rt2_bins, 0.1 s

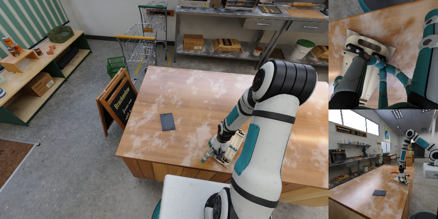R 421 -73 27, -5 -6 -100, 90 43 -7, 6, tips 0 -8 133, 112 -36 129, 8 10 134, -7 9 133, -112 -37 130. Base. Camera 17 198 900, 61 9 -78, 15 -99 0

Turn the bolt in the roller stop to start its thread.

0 128 128 128 128 128 128 248 128 128 128 126 128 129 128 128 128 128 128 128 129 129 129 128 128 128
